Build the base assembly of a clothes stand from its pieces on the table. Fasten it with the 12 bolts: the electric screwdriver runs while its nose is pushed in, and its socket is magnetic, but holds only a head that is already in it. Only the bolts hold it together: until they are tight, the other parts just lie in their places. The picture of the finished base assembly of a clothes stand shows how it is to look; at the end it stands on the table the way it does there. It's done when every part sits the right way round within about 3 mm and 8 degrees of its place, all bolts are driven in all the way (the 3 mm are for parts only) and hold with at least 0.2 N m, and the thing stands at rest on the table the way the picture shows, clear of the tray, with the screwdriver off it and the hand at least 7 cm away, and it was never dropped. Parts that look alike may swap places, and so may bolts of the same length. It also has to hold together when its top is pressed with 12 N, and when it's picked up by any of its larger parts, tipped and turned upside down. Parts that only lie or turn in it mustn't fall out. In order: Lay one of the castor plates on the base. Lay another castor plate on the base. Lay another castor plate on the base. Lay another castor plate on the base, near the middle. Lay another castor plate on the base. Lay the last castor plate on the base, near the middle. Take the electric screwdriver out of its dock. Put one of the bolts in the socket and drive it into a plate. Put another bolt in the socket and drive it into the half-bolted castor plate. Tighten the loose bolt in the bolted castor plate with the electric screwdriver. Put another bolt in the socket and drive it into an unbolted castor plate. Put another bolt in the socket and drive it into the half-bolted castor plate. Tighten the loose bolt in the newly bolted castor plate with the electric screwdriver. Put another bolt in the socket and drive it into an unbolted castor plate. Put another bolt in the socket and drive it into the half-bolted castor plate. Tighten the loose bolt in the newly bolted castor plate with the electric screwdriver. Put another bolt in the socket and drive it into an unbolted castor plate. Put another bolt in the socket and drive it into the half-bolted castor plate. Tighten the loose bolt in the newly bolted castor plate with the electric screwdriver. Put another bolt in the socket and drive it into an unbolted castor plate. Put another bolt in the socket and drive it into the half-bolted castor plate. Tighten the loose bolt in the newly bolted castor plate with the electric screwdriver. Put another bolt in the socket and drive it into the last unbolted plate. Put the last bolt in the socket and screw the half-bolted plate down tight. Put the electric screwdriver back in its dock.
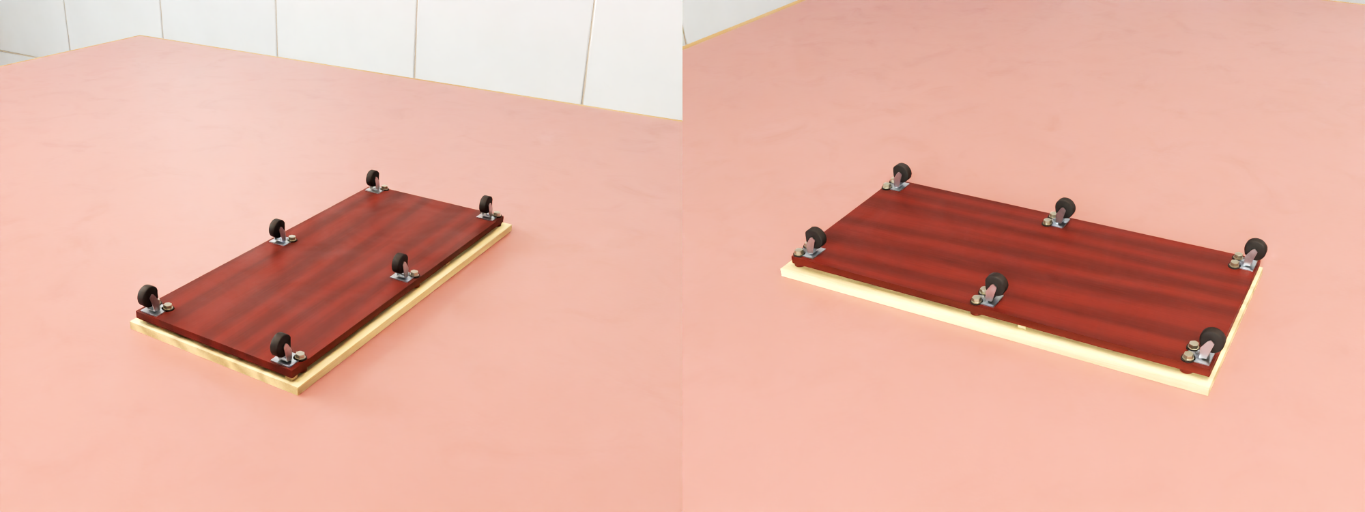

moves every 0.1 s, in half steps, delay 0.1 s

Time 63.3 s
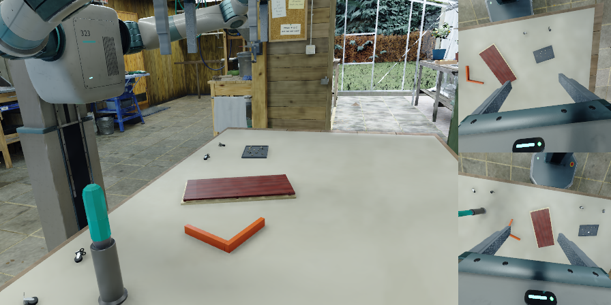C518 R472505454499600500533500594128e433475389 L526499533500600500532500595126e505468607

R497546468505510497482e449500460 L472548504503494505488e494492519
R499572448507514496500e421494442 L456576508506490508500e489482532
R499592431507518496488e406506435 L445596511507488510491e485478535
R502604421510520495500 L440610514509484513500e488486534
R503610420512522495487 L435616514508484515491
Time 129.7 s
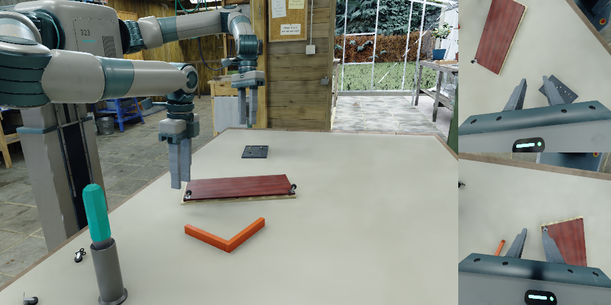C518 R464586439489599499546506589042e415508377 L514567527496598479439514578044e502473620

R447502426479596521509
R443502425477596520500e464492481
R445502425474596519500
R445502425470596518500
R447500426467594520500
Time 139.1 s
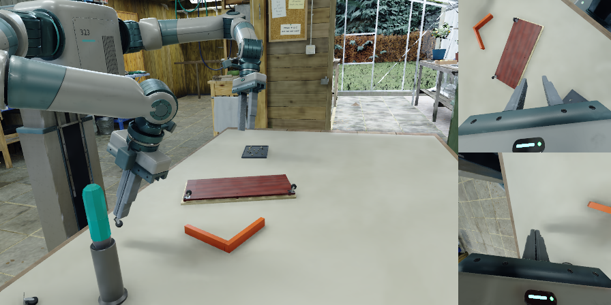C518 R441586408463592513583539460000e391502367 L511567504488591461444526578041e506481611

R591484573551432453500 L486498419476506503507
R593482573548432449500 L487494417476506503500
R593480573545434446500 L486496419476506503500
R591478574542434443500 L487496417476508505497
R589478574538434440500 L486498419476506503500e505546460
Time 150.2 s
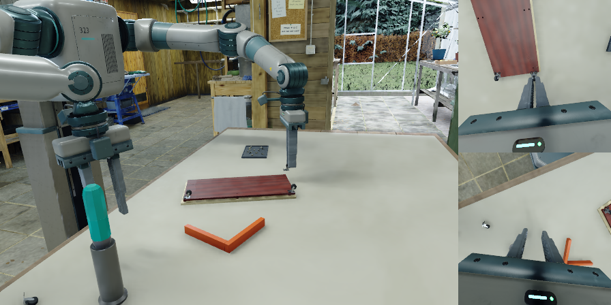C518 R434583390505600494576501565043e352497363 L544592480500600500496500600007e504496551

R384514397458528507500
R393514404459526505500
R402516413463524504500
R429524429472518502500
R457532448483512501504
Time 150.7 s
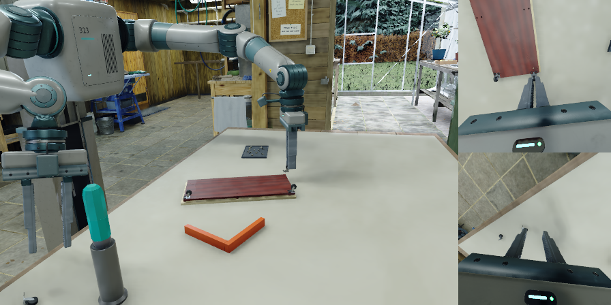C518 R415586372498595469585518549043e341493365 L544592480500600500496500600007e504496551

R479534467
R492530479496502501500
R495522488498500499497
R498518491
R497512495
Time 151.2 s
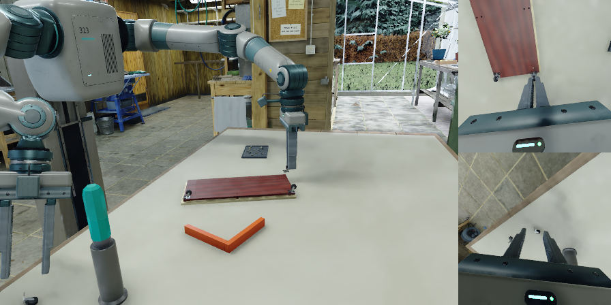C518 R410592364496593463588522543044e340493365 L544592480500600500496500600007e504496551

hold
hold
R499500502
hold
R499498502
hold
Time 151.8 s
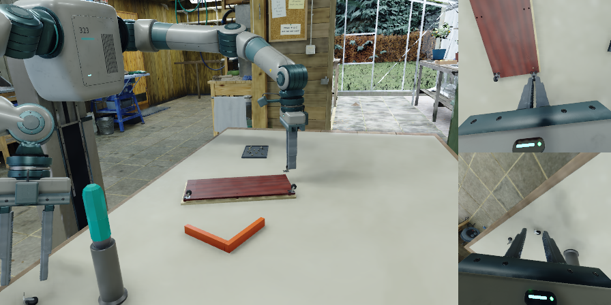C518 R410594363496593463588521543044e340494365 L544592480500600500496500600007e504496551

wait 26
L497500503
L492504506
L490506507
L490508507
L490508507
L490508507
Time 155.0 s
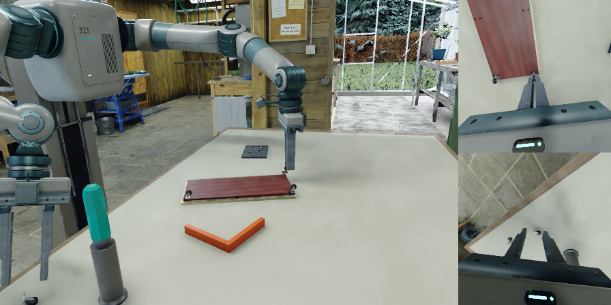C518 R410594363496593463588521543044e340494365 L543593481500600500496500600007e505496551

L490508507
L494506507
L496504505
L499504504
L499504504
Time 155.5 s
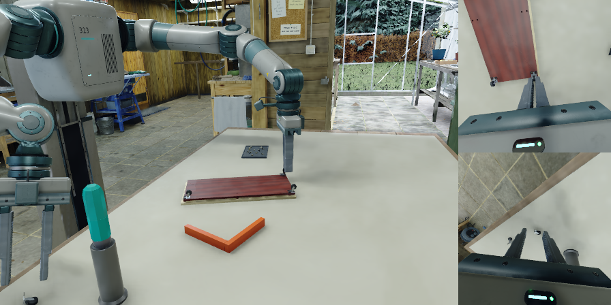C518 R410594363496593463588521543044e340494365 L542595482500600500496500600007e505497553

hold
L499504502
L499504502
L499504502
hold
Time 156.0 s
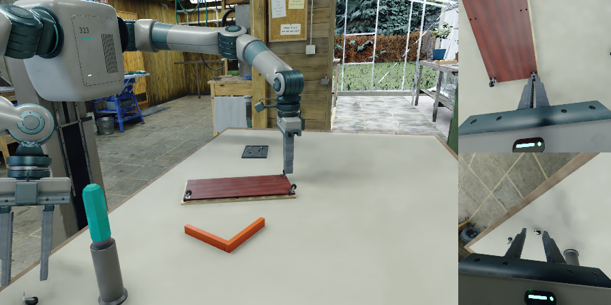C518 R410594363496593463588521543044e340494365 L542596482500600500496500600007e505498552

L497498503
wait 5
L499498502
hold
hold
hold
hold
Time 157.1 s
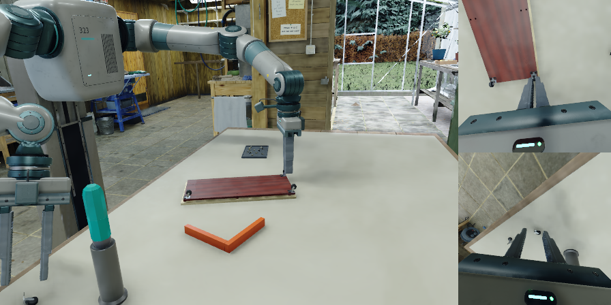C518 R410594363496593463588521543044e340494365 L542596482500600500496500600007e505498552

hold
hold
L498498501500500500514
L498498501500500500506
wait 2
R499500504500498500484 L497494503500500500513
R497504503500494500500 L497488503
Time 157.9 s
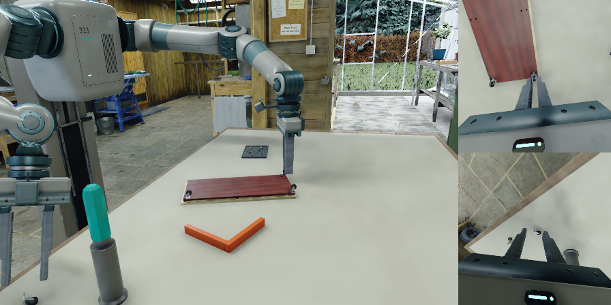C518 R410594363496593463588521543044e340494365 L542596482500600500496500600014e505498552

R494510505500490500468 L499482502500500500524
R493516502498488499500 L499478502
R492516500498490499500 L499480502
R494514498500492500500
R497510497
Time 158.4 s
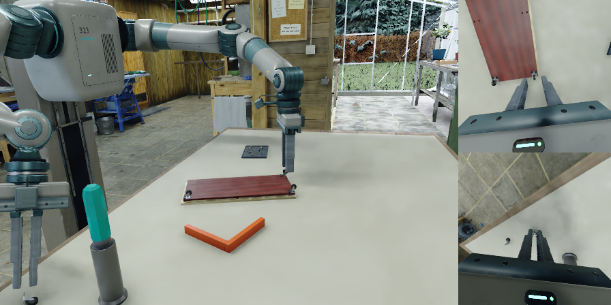C518 R409597363498593462585521548012e339494365 L542593481500600500496500600038e505496553

R501508498
R501506498500500500503
R501506498
R500506500498500499496
R498506499
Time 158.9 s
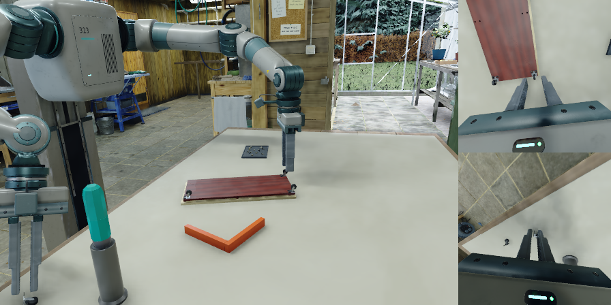C518 R409599362499593462584521550010e339494365 L542593481500600500496500600038e505496553

hold
R498502499
R499500502
hold
R499498502500500500492
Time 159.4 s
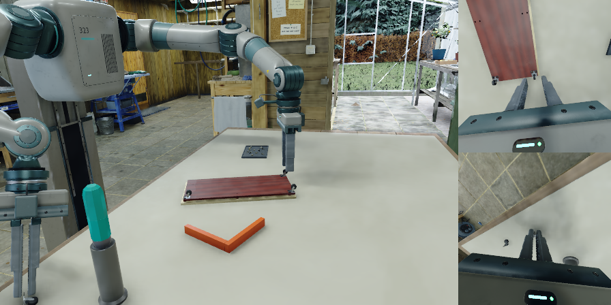C518 R409600362499592462584522550008e339495365 L542593481500600500496500600038e505496553

hold
hold
hold
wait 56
R499488502 L499494502
R497466503 L499488502
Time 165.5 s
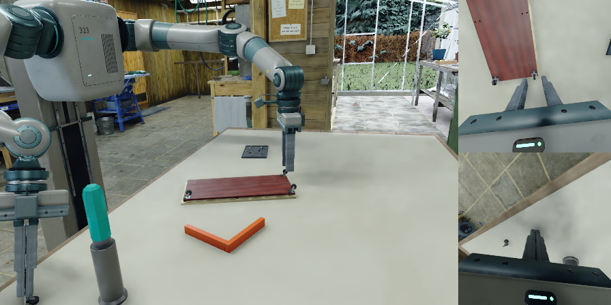C518 R409600362499592462584522550000e339495365 L542593481500600500496500600038e505496553

R504446509502498501500 L498478501498500499500
R515432521506496500500 L494468500
R534434539515492500500 L488460499496500501500
R560448565523486498500 L483460495491498504500
R581464586532480499500 L476460491486496506503
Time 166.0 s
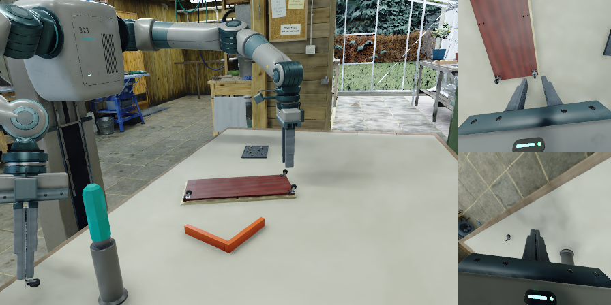C518 R412590365500594466583519553000e338492365 L541588481500600499496501600038e506492555

R597476601537478496500 L465464485479496508500
R606478608539476495500 L453466482472494511495
R607480611540476493500 L442464479465494513500
R605478612540474493500 L437464480463492514500
R604478614538474490500e583528495 L435462479462492516500
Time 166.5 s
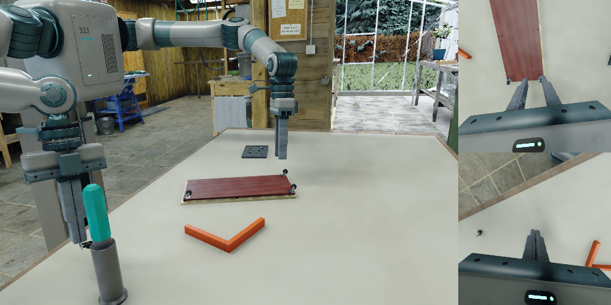C518 R431586385506599490574502567000e351498364 L533582477495598482492517598036e509490568

R606478614538474490500 L435464479461492518500
R608480615539476488500 L434464477461492518500
R609480613539476487500 L434464477461492518503
R607478612538476484500 L434462477461494518500
R605476612538476484500 L434460477461494518495e497532562
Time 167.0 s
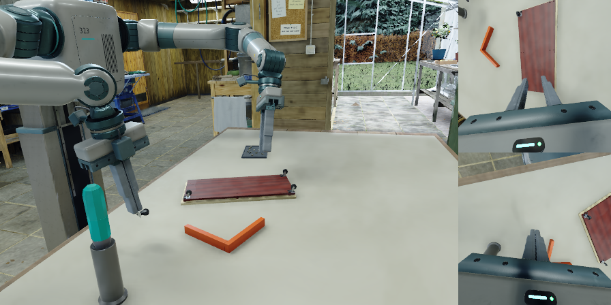C518 R452582406512598518561479576000e367504364 L521575473486590458484540590039e510494583

R606476614537476482500 L434460477461494520500
R607478612537476482500 L438462476463494518495
R607480611535478479500 L447472476468494516505
R606478608535478479500 L457482477476496512500
R605476610536480477500 L465496477483498510500
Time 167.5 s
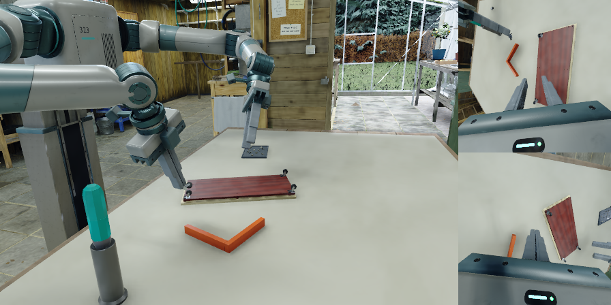C518 R473578428518588544544453577000e384512367 L509569468479575437475558578034e508501592

R604472608536480477500e585546535 L475506478
R599474602533482479500 L480514482
R587480588526486481500 L487514486
R563494570519490485500 L490512491
R541506554512494489500 L492508491
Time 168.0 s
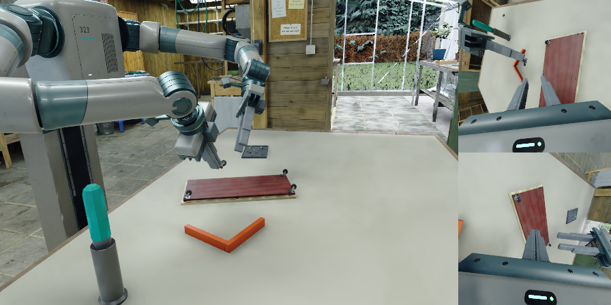C518 R491574446521575563528434569000e397519373 L506570464477571433472561574034e508504591

R521514542 L493506494
R511516532 L495506494
L497506497
L497506497
L496506499
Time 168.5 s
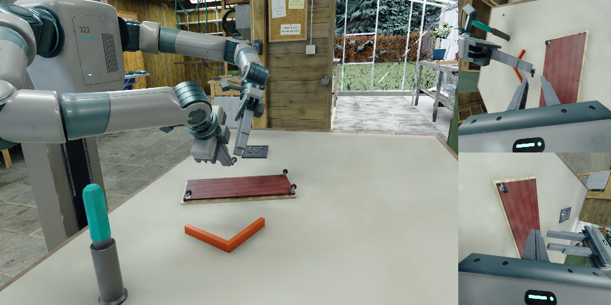C518 R497577454523570567523429566000e402524377 L505572462477570433472561574034e508506589

L496504499
hold
hold
hold
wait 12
L498498501500500500487
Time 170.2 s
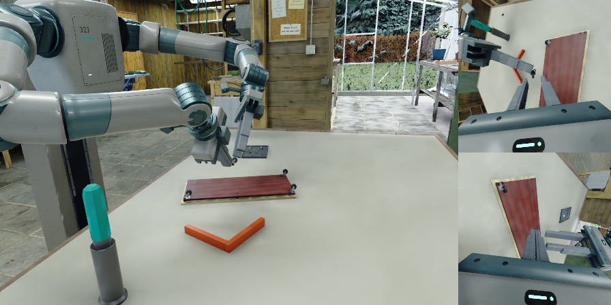C518 R497577454523570567523429566000e402524377 L504573461477570433472561574034e508506589

L497504495
L495508488500500500495
L494512484
L494510484
L495510488
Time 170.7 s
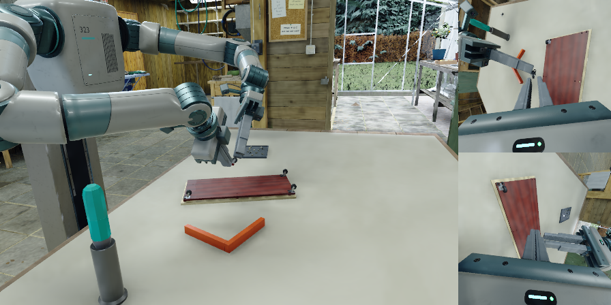C518 R497577454523570567523429566000e402524377 L504574459477570433472561574016e508507586

L496506491
L496506493
L496506493
L496506493
L495506494
